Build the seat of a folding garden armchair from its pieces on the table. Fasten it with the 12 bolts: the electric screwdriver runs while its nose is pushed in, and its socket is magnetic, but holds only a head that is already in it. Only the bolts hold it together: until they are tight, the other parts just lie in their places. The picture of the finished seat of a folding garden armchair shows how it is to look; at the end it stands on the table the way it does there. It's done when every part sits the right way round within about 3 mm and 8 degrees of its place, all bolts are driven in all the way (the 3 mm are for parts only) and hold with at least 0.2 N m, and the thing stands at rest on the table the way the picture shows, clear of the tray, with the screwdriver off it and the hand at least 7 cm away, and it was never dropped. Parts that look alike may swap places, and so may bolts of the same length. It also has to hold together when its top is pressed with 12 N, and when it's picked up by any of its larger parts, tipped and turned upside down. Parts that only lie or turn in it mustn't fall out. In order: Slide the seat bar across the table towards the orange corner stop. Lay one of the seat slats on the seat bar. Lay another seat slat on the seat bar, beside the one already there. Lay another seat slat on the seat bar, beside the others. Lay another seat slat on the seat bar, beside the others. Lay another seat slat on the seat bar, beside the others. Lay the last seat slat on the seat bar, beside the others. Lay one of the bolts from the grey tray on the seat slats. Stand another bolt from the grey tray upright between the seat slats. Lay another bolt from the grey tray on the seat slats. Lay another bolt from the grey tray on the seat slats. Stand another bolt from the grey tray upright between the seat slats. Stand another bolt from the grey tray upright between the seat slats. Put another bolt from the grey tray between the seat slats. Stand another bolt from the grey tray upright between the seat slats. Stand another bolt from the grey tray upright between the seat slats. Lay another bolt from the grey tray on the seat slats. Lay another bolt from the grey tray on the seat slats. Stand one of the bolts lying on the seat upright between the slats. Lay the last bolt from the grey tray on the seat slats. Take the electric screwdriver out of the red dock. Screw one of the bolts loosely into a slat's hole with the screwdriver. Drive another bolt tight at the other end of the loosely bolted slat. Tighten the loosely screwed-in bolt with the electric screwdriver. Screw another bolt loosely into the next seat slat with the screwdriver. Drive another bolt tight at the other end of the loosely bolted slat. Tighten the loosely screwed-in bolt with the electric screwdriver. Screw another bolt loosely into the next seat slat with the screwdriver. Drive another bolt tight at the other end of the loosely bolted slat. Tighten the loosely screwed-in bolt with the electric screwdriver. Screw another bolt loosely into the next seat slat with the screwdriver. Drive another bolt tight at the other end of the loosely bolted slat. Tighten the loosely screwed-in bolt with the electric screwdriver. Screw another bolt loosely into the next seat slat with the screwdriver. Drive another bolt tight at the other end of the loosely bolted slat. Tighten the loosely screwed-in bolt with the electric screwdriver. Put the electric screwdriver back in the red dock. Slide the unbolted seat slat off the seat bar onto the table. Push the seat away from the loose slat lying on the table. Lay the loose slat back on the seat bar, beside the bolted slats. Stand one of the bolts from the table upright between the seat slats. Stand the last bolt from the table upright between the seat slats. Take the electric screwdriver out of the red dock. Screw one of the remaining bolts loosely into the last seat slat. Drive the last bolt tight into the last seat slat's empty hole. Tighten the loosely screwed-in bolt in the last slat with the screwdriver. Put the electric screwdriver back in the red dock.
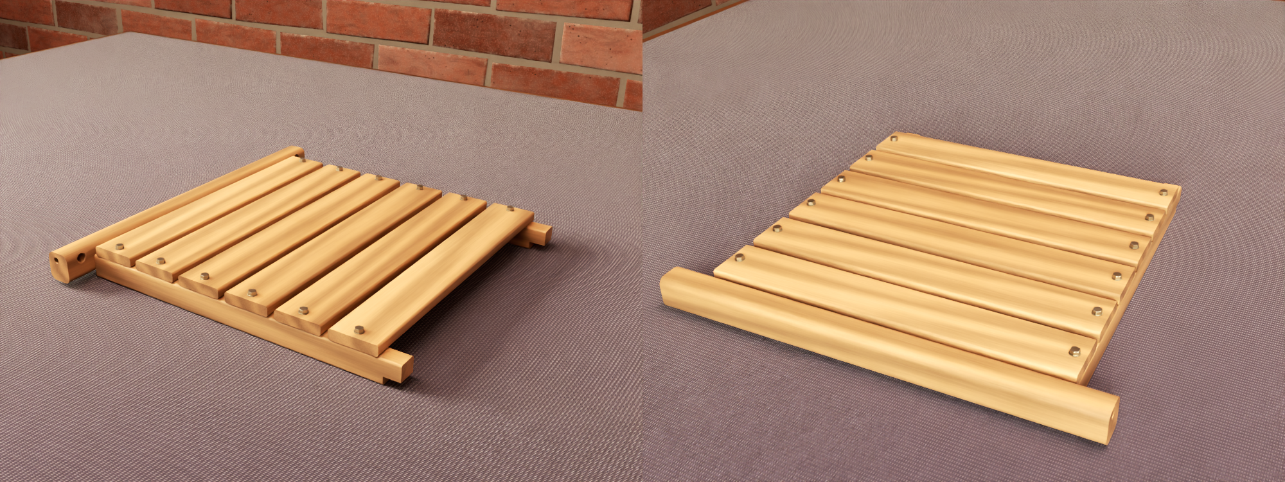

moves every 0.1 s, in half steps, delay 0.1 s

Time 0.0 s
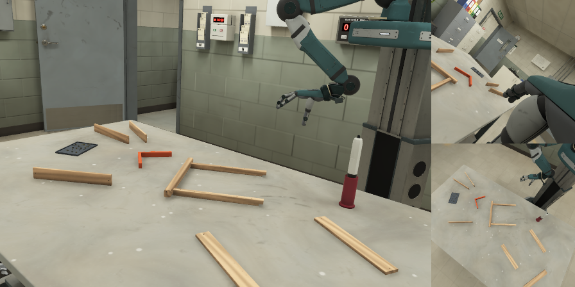C517 R584576608453588507414453522096t515488623i521606624m504606625e573479615

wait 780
R494498494500498498500
R482496480500490494500
R466494464500482490500
R452494446500476486500
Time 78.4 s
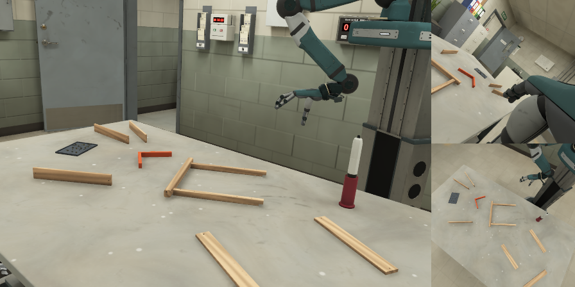C517 R582575606456589504412456518096t515488623i521606624m504606625e572477613

R444496434500472482500
R440498426500472480500
R440502422500472480500
R444506420502474480500
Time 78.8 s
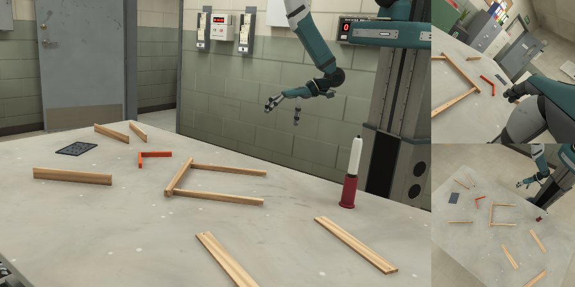C517 R571575592467594497406467501096t515488623i521606624m504606625e569461598

R448512420504474480500
R452516418504476482500
R458522416504476482500
R464528414504476484500
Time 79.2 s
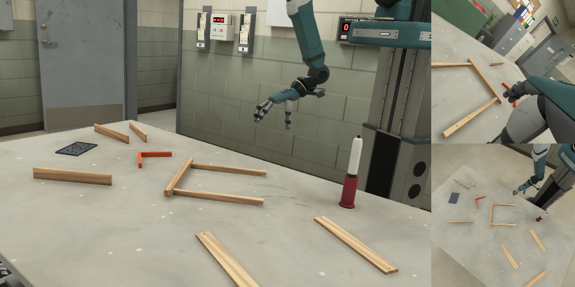C517 R561579576481598495404480482096t515488623i521606624m504606625e571449583

R468534412504478484500
R472538412504478484500
R476536414506480486500
R478532420506482488500
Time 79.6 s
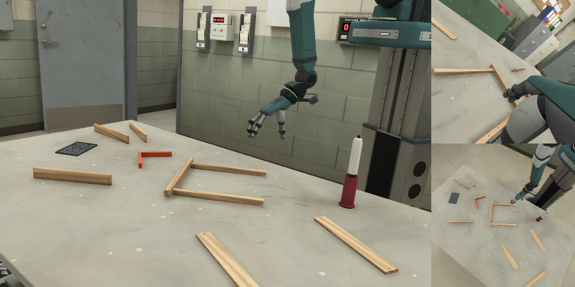C517 R555586558493600497406492467096t515488623i521606624m504606625e575448571

R480528430504486490500
R484522446502490492500
R490514466502494494500
R496506484
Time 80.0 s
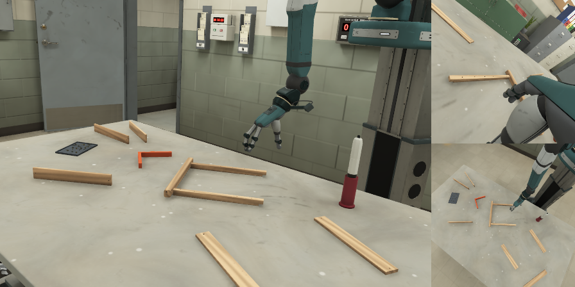C517 R551592545500600500409500458096t515488623i521606624m504606625e578451562

hold
hold
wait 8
R500498500
hold
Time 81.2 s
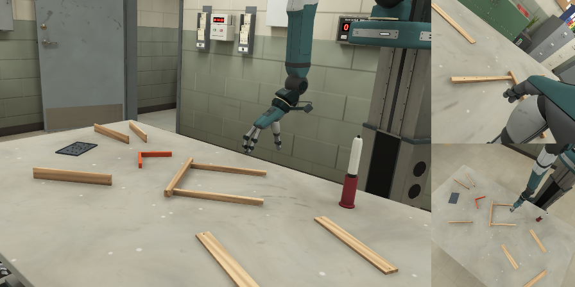C517 R551592544501600500410500457096t515488623i521606624m504606625e578451561

hold
hold
Re508500504
Re512500506
Re512500506
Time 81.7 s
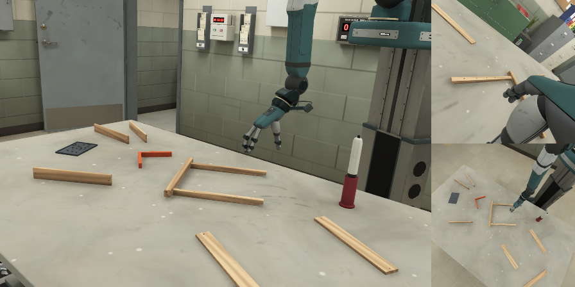C517 R551592544500600500410500457096t515488623i521606624m504606625e578451561

Re514498506
Re514500506
Re514500506
hold
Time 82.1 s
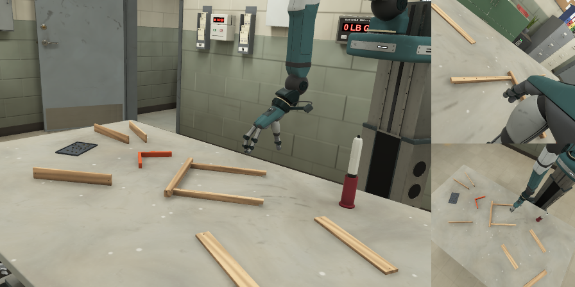C517 R551592544500600500410500457096t515488623i521606624m504606625e580451562

Re514500506
Re518500508
Re522504510
Re526502512
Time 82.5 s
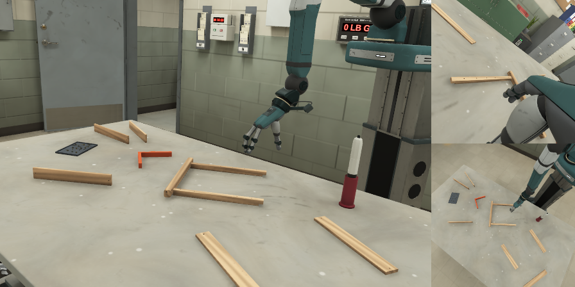C517 R551592544501600500410500457096t515488623i521606624m504606625e582451563

Re532506516
Re542506520
R500500500e550508524
Re560510528
Re570512534
Re582514538
Re594518544
Re606520550
Re618524557
Re632528563
Re646534569
Re660540577
Re674544583
Re688552591
Re704558597
Re718566605
Re731574611
Re745582617
Re759590625
Re773600631
Re787608637
R500502500e799618643
Re811626649
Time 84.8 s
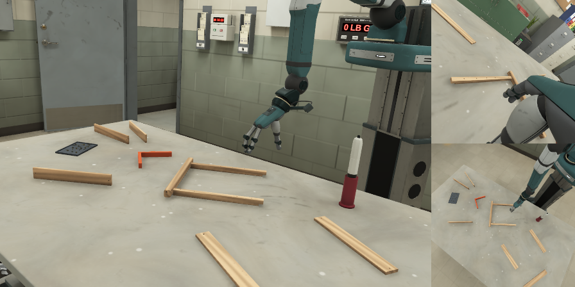C517 R551592544501600500410500457096t515488623i521606624m504606625e582451563

Re821634653
Re829640658
Re839652662
Re845660666
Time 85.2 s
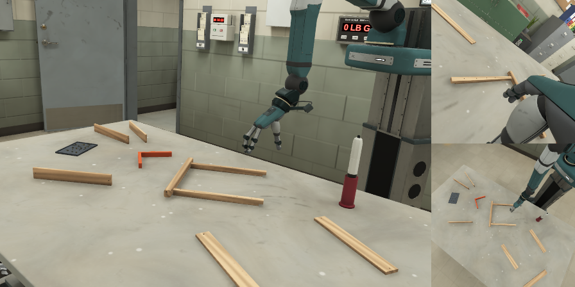C517 R551592544501600500410501457096t515488623i521606624m504606625e583452564

Re851666668
Re855676672
Re859680672
Re865690676
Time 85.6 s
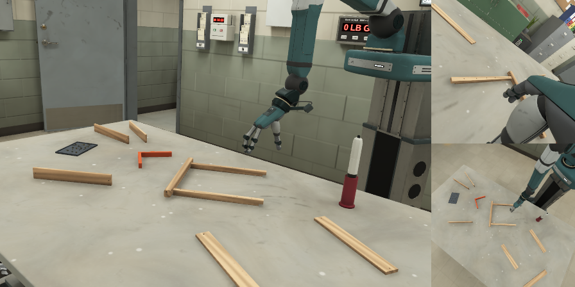C517 R551592544500600500410500457096t515488623i521606624m504606625e584451564

Re867694676
Re869698678
R500502500e871704678
Re875708680
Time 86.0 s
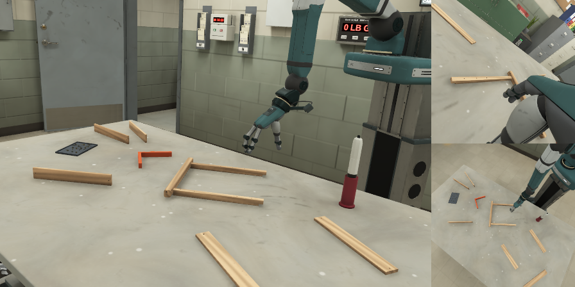C517 R551592544501600500410500457096t515488623i521606624m504606625e585452565

Re875710680
Re873710680
Re873714680
Re873714680
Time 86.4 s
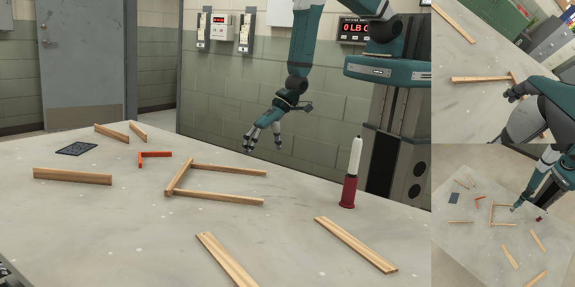C517 R551592544501600500410500457096t515488623i521606624m504606625e586452565

Re875714680
Re875714680
Re875714680
Re875714680
Re875714680
Re875714680
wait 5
Re510500504
R500498500
Re516500508
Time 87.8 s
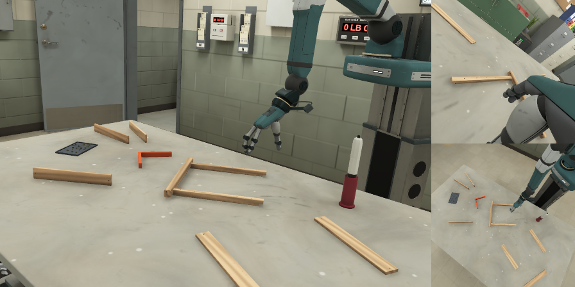C517 R551592544500600500410500457096t515488623i521606624m504606625e586452565

hold
Re516504508
Re518502508
Re520506510
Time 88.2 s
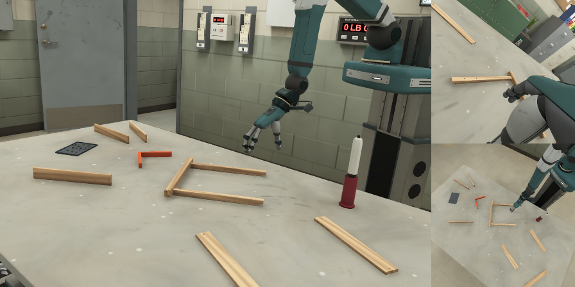C517 R551592544500600500410500457096t515488623i521606624m504606625e589452566

Re520502510
Re520504510
Re524506512
Re526506512
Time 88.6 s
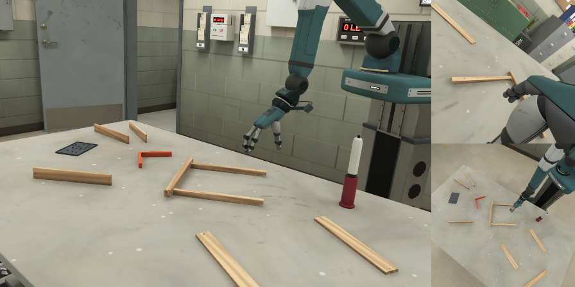C517 R551592544500600500410500457096t515488623i521606624m504606625e594454569

Re526508512
Re528508514
Re530510514
Re534512516
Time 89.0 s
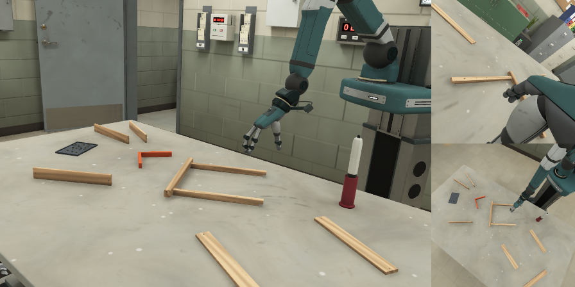C517 R551592544500600500410500457096t515488623i521606624m504606625e598455571

Re534512516
Re536514518
Re538516518
Re538518518
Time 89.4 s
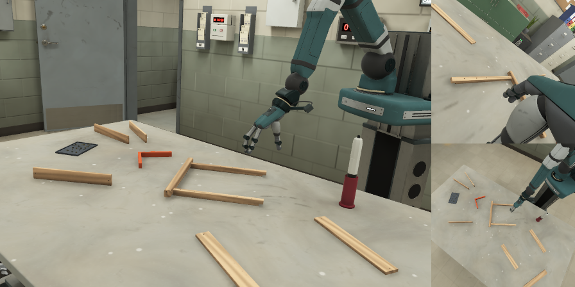C517 R551592544501600500410500457096t515488623i521606624m504606625e605458574

Re538520518
Re540522518
Re540524518
Re540526518
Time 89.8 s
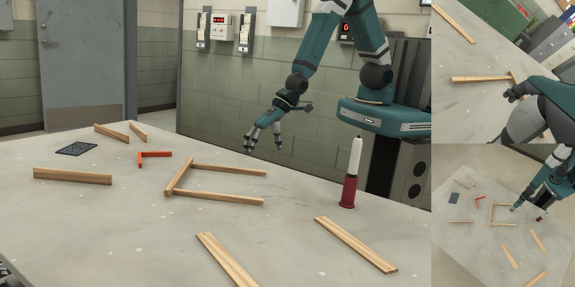C517 R551592544500600500410500457096t515488623i521606624m504606625e615463579

Re540528518
Re538528518
Re536530518
Re534530516
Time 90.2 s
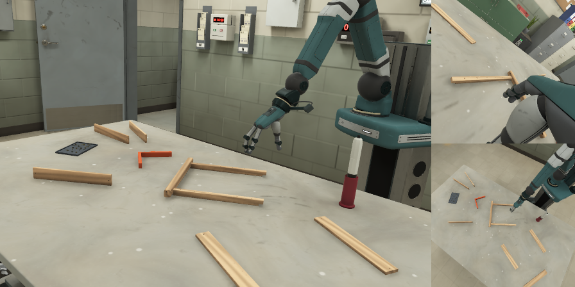C517 R551592544500600500410500457096t515488623i521606624m504606625e621467582

Re532528516
Re530528514
Re528528514
Re526528512
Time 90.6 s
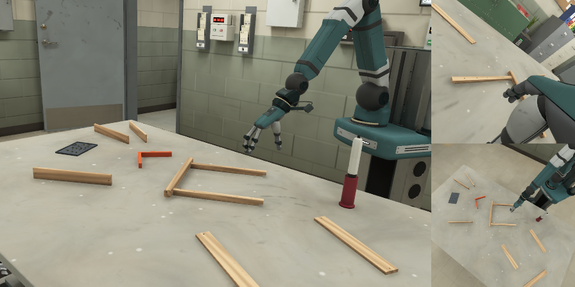C517 R551592544500600500410500457096t515488623i521606624m504606625e627473585

Re522526510
Re520524510
R500502500e518522508
Re516522508
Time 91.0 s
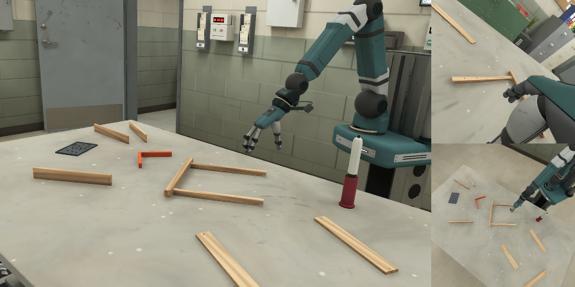C517 R551592544500600500410500457096t515488623i521606624m504606625e633479588

Re514520506
Re514518506
hold
R500502500e508512504
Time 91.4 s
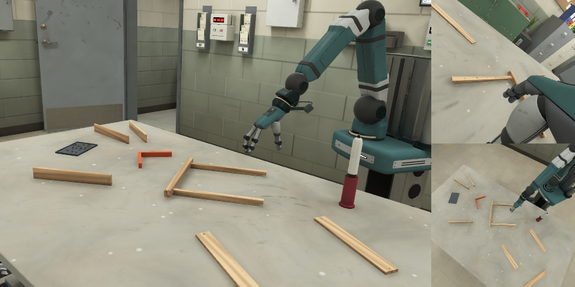C517 R551592544501600500410500457096t515488623i521606624m504606625e636482589

hold
hold
Re504506502
hold
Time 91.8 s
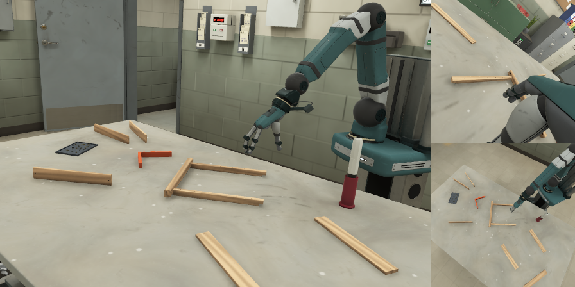C517 R551592544501600500410500457096t515488623i521606624m504606625e637484589

hold
hold
hold
hold
hold
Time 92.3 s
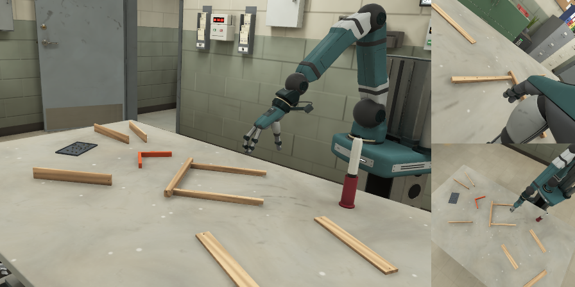C517 R551592544501600500410500457096t515488623i521606624m504606625e637484590

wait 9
Rt500508502i498492502m500493500
Rt502532498i495474505m500467494
Rt505551479i496455503m501444473
Rt505546458i498455499m502449457
Ri500470497m502471460
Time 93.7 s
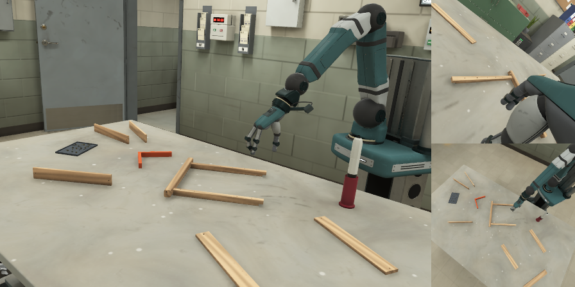C517 R551592544501600500410500457022t518529616i516573629m504561610e637484590

Rt501506475
Ri501492498
Rt501500496m500499494
hold
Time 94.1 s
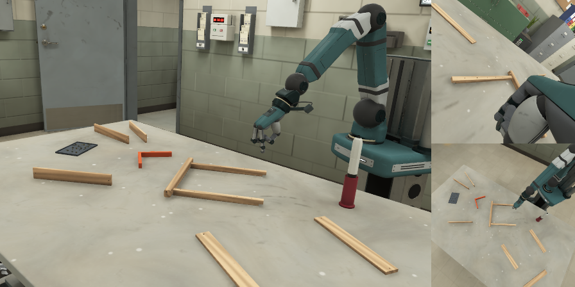C517 R551592544501600500410500457000t521544582i517550625m506544578e637484590

Rm500500497
Rt500500499
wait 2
R498500500
R482504496500500502500
R462510490498502506500
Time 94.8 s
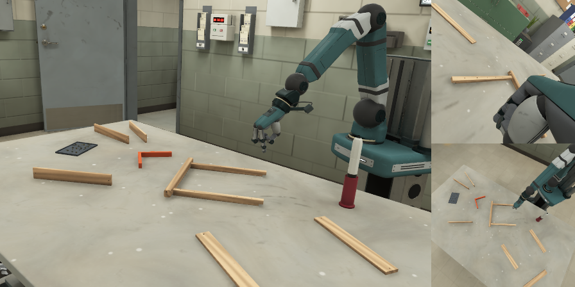C517 R551592544501600500410500457000t521544580i518548625m506543575e637484590

R438514484496502508500
R424516482496504510500
R412520480494504512500
R408524480494504514500
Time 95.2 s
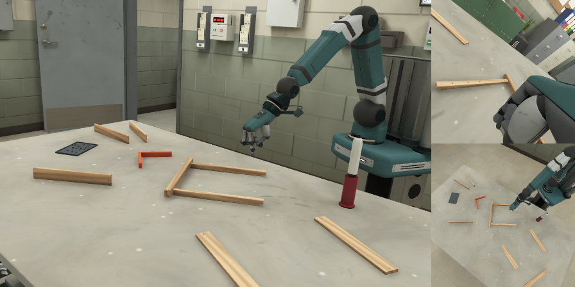C517 R539595541496600498409495459000t521544580i518548625m506543575e628487586

R406524476494502514500
R408520474494502514500
R408518474494502514500
R408518478494502514500
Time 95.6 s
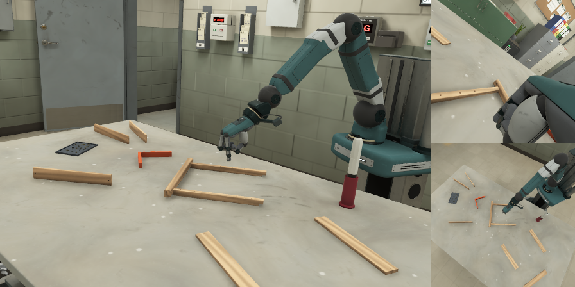C517 R520599536487599494409486461000t521544580i518548625m506543575e614495580

R410520482494504514500
R410522484494504514500
R406520484494502514500
R402520482496502516500
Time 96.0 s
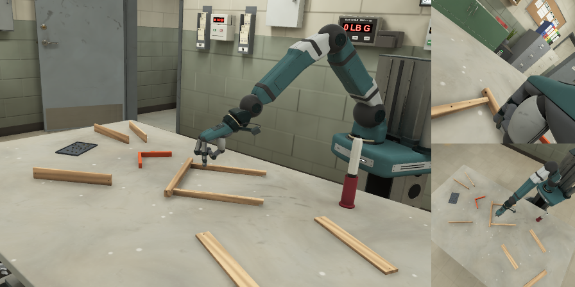C517 R501603531479597491410477464000t521544580i518548625m506543575e601505576

R408518480496502514500
R420514480494502512500
R440510486496502510500
R460510492498500508500
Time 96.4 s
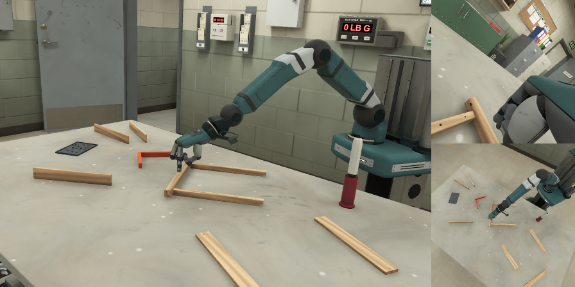C517 R482607527471595489412468466000t521544580i518548625m506543575e590517573

R478506496498500506500
hold
hold
hold
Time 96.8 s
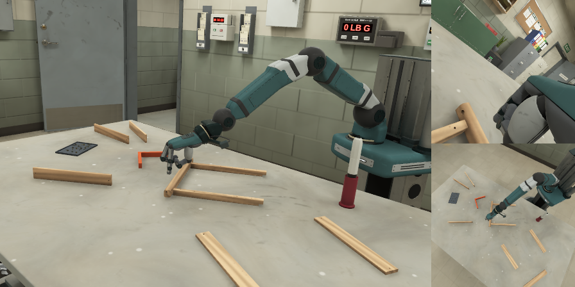C517 R476608526467594488413465466000t521544580i518548625m506543575e587522572

hold
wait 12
R496508502
R486524504500502500500
R484538504
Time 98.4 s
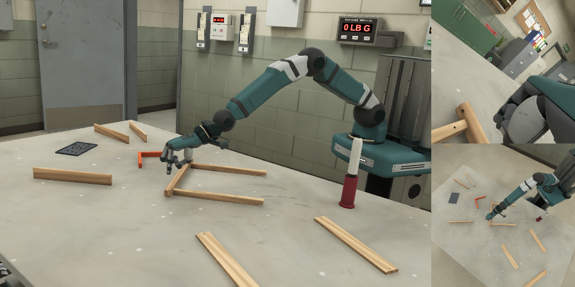C517 R476609526467594488413465466000t521544580i518548625m506543575e587522572

R490540502
R500534500
R506530500
R516520494500498500500
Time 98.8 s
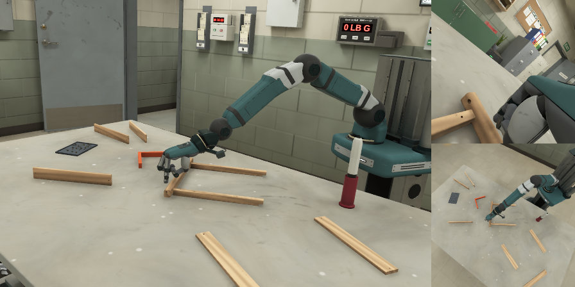C517 R474617526467594488413465467000t521544580i518548625m506543575e584528571

R526510488
R538500480500496500500
R552498476500494500500
R562500472500492500500i500498499
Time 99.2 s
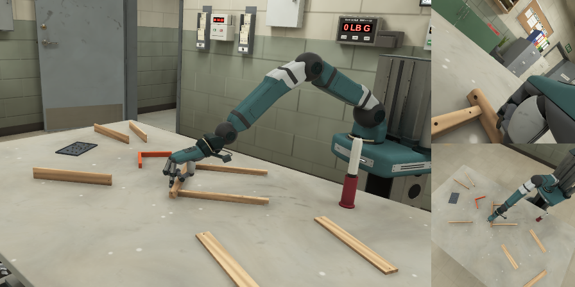C517 R480619523467593487413464465000t521544580i517549625m506543575e585527570

R566500472500492500500
R566500474500492498500i500498499
R564498476500492498500i499500500
R564498480500492500500i499501501
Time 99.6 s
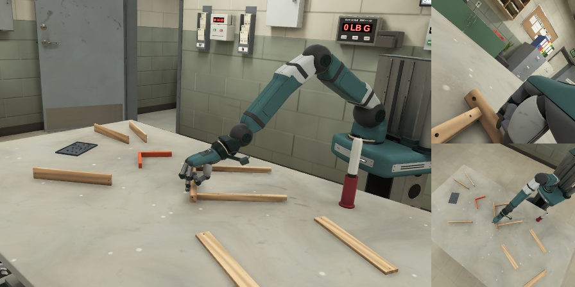C517 R494619518468593485415464460000t521544580i517549625m506543575e590520568

R568502486500492500500
R570502490500494498500i500497499
R568498492500494498500i501494498
R564496492500494500500
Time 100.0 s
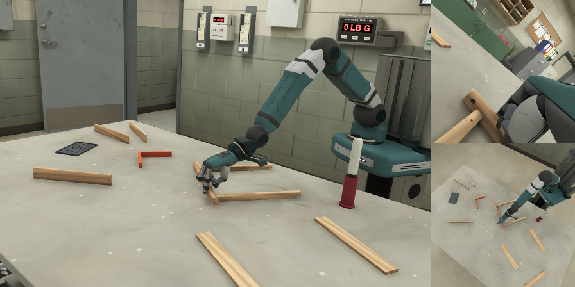C517 R507619516469593483417464456000t521544580i517549625m506543575e596514567

R556498496500494500500i500497499
R546500498
R536500498500496498500
R524502498
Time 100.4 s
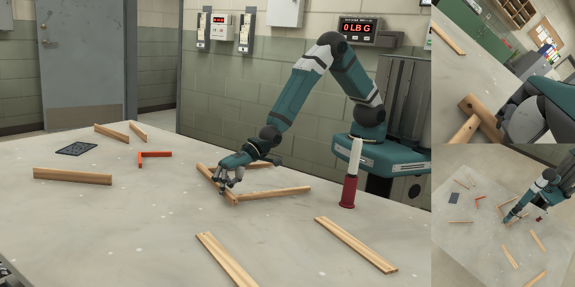C517 R518619515469593482419464453000t521544580i517546624m506543575e601509567

Ri500499500
R502500500
Ri499500500
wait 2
Ri500501500
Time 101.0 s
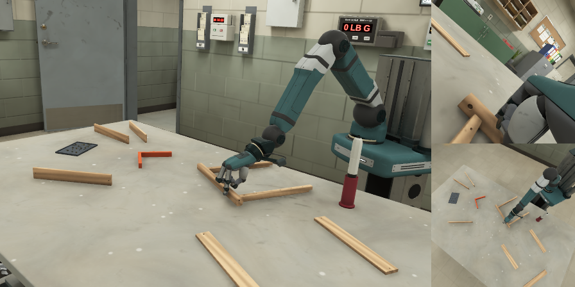C517 R520619515470594482419465453000t521544580i517547624m506543575e602508567

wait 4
Ri499503501
hold
hold
hold
Ri500501500
hold
Ri500501500
hold
hold
hold
Ri499503501
hold
Ri499503501
Ri500501500
